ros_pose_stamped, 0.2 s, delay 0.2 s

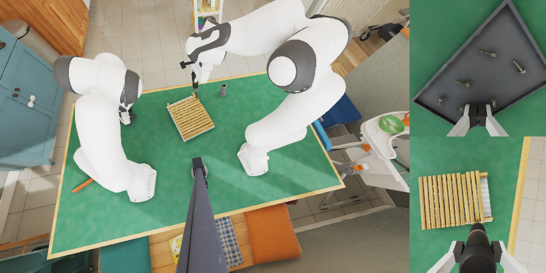R 525 -81 256, -7 40 -91, 99 17 0, 36. L 503 431 17, 0 0 -100, 98 18 0, 3. Camera -105 -11 887, 35 -7 -93, -21 -98 0
right_pose: {position: {x: 0.5245, y: -0.0806, z: 0.2563}, orientation: {x: -0.630, y: -0.748, z: -0.134, w: 0.162}}
right_gripper: {position: 0.0359}
left_pose: {position: {x: 0.5029, y: 0.4305, z: 0.0170}, orientation: {x: 0.640, y: 0.768, z: 0.001, w: 0.001}}
left_gripper: {position: 0.0026}

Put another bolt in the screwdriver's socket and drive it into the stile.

right_pose: {position: {x: 0.5240, y: -0.0806, z: 0.2540}, orientation: {x: -0.630, y: -0.748, z: -0.134, w: 0.161}}
right_gripper: {position: 0.0000}
left_pose: {position: {x: 0.5029, y: 0.4304, z: 0.0171}, orientation: {x: 0.640, y: 0.768, z: 0.001, w: 0.001}}
left_gripper: {position: 0.0054}
